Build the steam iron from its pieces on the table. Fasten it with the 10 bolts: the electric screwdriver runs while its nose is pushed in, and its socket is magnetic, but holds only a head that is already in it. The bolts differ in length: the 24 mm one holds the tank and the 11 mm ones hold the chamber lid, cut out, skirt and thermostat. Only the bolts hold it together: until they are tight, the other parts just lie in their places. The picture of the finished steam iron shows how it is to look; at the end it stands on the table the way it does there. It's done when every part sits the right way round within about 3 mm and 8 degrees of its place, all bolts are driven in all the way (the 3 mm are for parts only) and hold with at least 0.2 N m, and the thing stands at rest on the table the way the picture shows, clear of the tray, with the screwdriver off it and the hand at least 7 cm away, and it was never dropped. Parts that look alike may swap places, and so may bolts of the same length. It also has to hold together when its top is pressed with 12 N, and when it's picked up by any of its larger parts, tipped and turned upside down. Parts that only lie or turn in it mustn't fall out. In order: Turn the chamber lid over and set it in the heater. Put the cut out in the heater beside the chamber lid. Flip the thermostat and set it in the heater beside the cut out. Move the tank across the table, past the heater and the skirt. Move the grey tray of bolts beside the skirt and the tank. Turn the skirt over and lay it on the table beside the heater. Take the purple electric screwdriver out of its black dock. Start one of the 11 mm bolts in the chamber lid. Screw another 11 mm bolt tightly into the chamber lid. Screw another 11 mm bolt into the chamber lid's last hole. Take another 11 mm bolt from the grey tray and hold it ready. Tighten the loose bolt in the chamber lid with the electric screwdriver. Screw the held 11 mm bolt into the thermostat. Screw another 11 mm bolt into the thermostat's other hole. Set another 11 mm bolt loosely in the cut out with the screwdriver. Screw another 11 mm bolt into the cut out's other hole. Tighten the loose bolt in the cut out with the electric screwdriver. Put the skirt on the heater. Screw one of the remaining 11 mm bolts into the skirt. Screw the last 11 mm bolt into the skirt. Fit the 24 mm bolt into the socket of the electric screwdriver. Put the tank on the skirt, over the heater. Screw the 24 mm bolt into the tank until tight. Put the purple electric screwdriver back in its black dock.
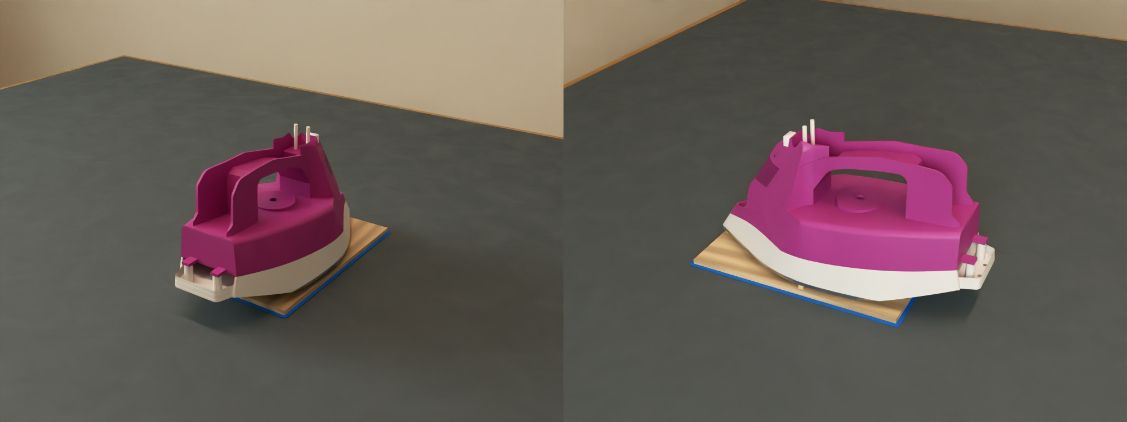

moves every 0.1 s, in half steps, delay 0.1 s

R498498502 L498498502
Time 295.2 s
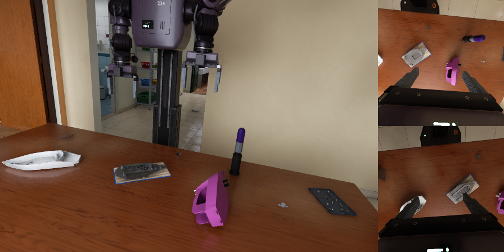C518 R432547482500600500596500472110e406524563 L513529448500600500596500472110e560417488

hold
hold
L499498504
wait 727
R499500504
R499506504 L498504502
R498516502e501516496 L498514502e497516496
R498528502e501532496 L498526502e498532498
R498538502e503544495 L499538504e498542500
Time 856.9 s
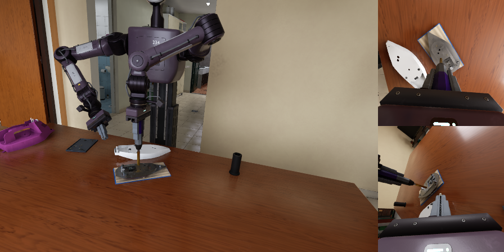C518 R414598476553551432423563487002e330517562 L456583450500600500472500404029e518475467

R551492473419466545500
R549492473425472540500
R543496474444482532500
R533502475472492516500 L502506502
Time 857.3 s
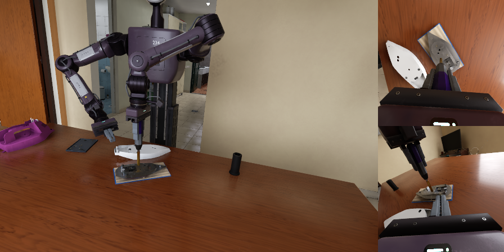C518 R425596469560525424420514441002e337528553 L456583450500600500472500404029e518475467

R522504481
hold
R502500500
hold
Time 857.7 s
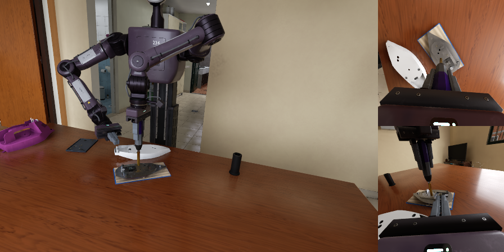C518 R429597465561519423422500438002e340532549 L456583450500600500472500404029e518475467

L502506502
hold
hold
L502506502
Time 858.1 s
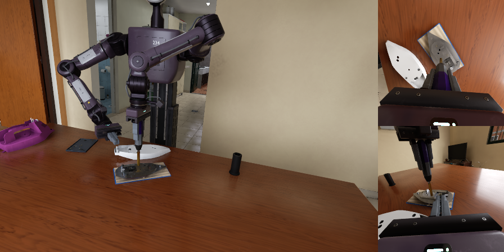C518 R429597465561520423422501438002e340532549 L456583450500600500472500404029e518475467

hold
L502506502
hold
L502506502
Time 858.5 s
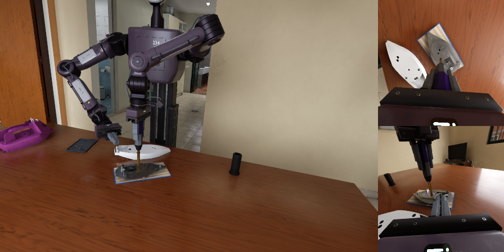C518 R429597465561520423422501438002e340532549 L456583450500600500472500404029e518475467

hold
L502506502
hold
L502506502
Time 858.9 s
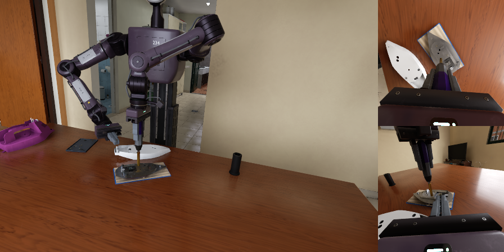C518 R429597465561520423422501438002e340532549 L456583450500600500472500404029e518475467

hold
hold
hold
hold
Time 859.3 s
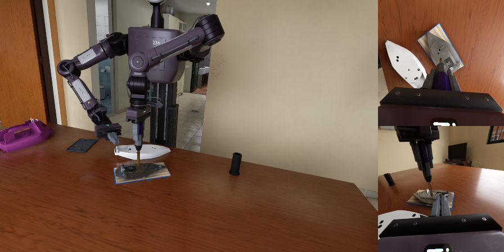C518 R429597465561520423422501438002e340532549 L456583450500600500472500404029e518476467

hold
hold
hold
hold
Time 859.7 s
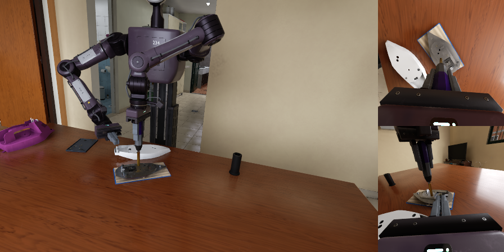C518 R429597465561520423422501438002e340532549 L456583450500600500472500404029e518476467

hold
hold
hold
hold
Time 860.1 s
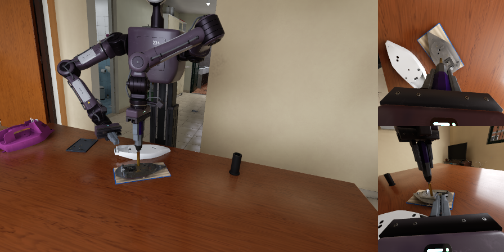C518 R429597465561520423422501438002e340532549 L456583450500600500472500404029e518476467

hold
hold
hold
L502500502
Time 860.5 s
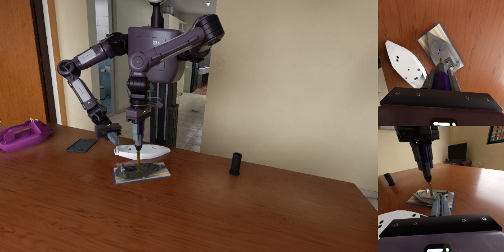C518 R429597465561520423422501438002e340532549 L456583450500600500472500404029e518476467

L502492502
L506480503
L512464502e511478507
L531460506
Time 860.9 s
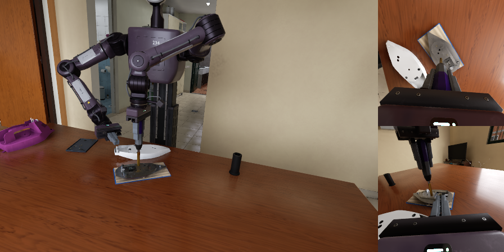C518 R429597465561520423422501438002e340532549 L456582450499600500472500404029e520475467

L558480510
L568496511
L553498507
L533498504
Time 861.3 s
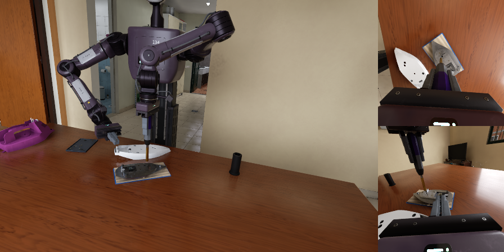C518 R429597465561520423422501438002e340532549 L467577452499600500472500404029e530471470

hold
hold
hold
R500498502 L501498504
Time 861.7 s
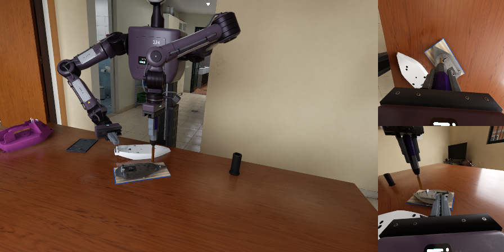C518 R429597465561520423422501438002e341532549 L471577452500600500472500404029e533471471

hold
hold
hold
hold
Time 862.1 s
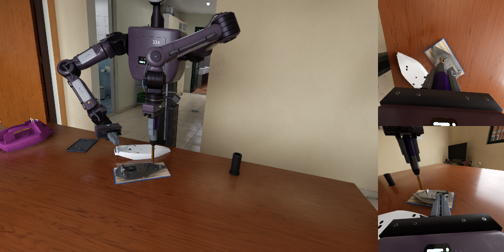C518 R429597465561520423422501438002e340532549 L471577452500600500472500404029e533471471

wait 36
L500500502
L502508500
L502512500
L502512502
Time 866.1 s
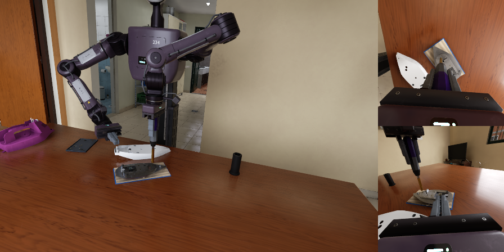C518 R429597465561520423422501438002e341532549 L471579452500600500472500404029e533472471

L500508502
L500506502e499518496
L500504502
L501504504
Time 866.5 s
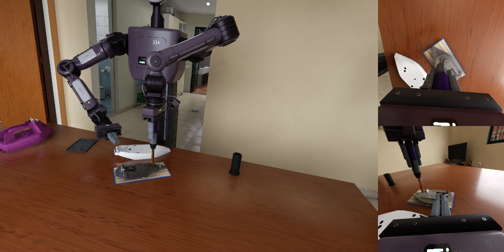C518 R429597465561520423422501438002e340532549 L471582452500600500472500404029e533475470

L500504502
L502506502
L502508502
L502506502
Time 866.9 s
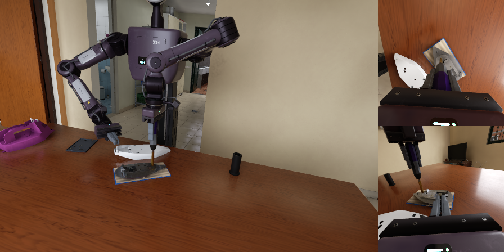C518 R429597465561520423422501438002e340532549 L471582452500600500472500404029e533476470

L502508502
hold
L502506502
L502506502
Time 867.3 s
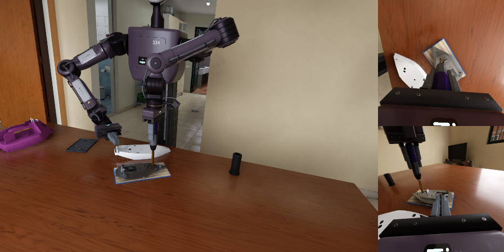C518 R429597465561520423422501438002e340532549 L471583452500600500472500404029e533476470

hold
L502506502
hold
L502506502
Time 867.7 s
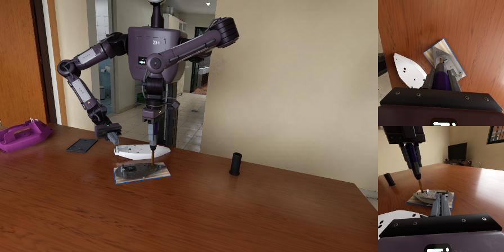C518 R429597465561520423422501438002e340532549 L471583452500600500472500404029e533476470

hold
L502506502
hold
L502506502
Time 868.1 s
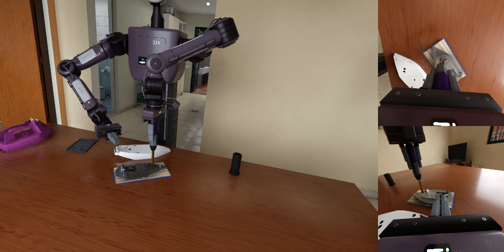C518 R429597465561520423422501438002e340532549 L471583452500600500472500404029e533476470

L502508502
hold
hold
hold
